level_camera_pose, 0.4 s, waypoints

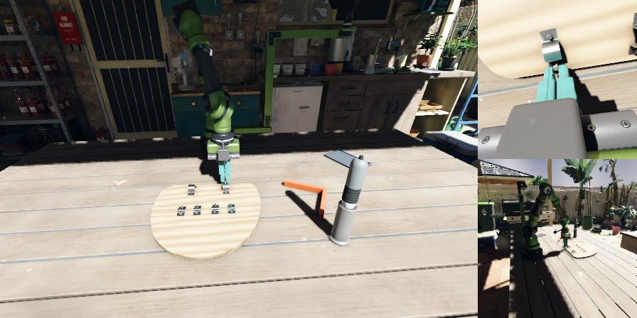R -51 382 601, 0 100 -5, -100 0 -5, 6. Camera 422, -1 47 88, 100 2 0
R487595400500600495400500495006

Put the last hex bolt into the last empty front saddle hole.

R487596400500600495400500495003
